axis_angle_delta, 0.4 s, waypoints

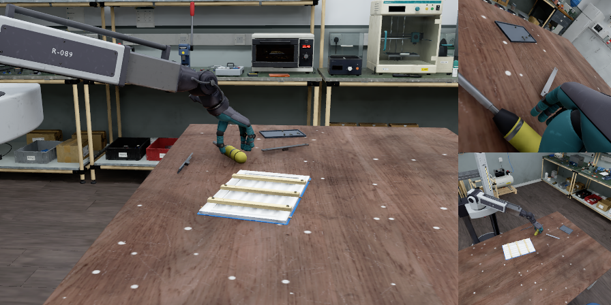R 560 491 792, -1 2 -100, 83 56 0, 56, tips 15 12 122, 21 83 123, 4 83 123, -12 84 120, -27 85 106. Base. Camera 666 -953 1165, -8 96 -26, 100 8 0

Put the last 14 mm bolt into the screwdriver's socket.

position: 0.1 0.0 3.4; rotation: -0.20 -0.13 -0.97 5.1; gripper: 5.7; thumb: 0.0 -0.1 0.0; index: 0.0 -0.1 0.0; middle: 0.0 0.0 0.0; ring: 0.0 0.0 0.0; little: 0.0 -0.1 0.0
base: 0.0 0.0 0.0
